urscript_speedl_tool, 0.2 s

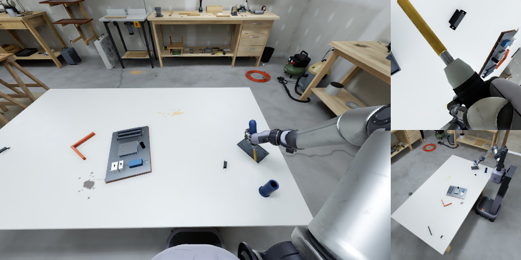R 264 501 406, -6 45 89, -91 33 -23, 0, tips 14 55 98, 18 60 105, 4 32 102, -10 43 100. Base. Head 0 50. Camera 1407, 0 76 65, 100 0 0

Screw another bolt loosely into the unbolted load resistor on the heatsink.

speedl(in_tool([0.047, -0.034, -0.027, 0.03, 0.09, 0.00]), a=5)
rq_move(255)
set_thumb([0.000, 0.000, 0.000])
set_index([0.000, 0.000, 0.000])
set_middle([0.000, 0.000, 0.000])
set_ring([0.000, 0.007, 0.000])
set_base([0.000, 0.000, 0.00])
set_head([0.00, 0.00])
